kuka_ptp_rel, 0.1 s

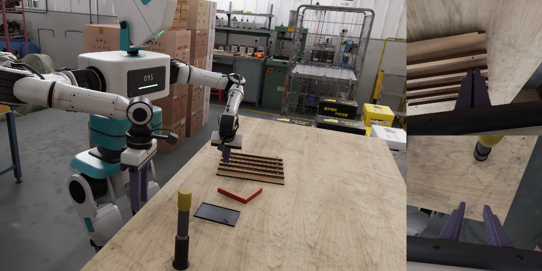R joints 119 64 -123 110 -80 80 22, 420 -331 177, 0 0 -100, 34 -94 0, 38. L joints 78 48 -103 113 74 -104 2, 335 320 54, -20 47 -86, -92 -39 0, 2. Torso joints 355. Base. Camera 982 -924 678, -50 80 -35, 83 55 7

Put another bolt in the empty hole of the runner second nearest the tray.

L: GRIP(0.0)
